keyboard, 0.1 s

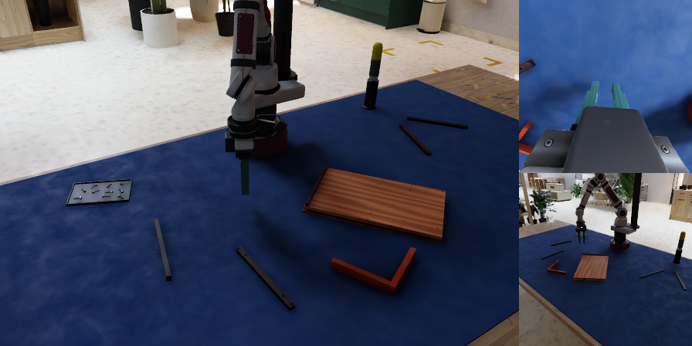R -30 591 896, 1 100 0, -5 0 100, 24. Camera 653, 0 53 85, 100 -1 0

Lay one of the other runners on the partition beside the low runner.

> a18 r1 s6 e8
